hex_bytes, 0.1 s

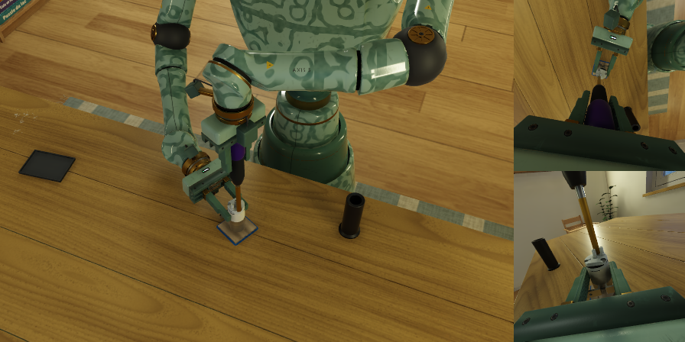R -61 925 673, 62 14 -77, -78 0 -63, 35. L -50 744 658, -1 100 0, 74 1 68, 35. Base. Camera 989, -1 76 65, 100 1 0

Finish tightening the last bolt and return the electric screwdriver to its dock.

800800800800800800B338067F5808800800800C6A800800800
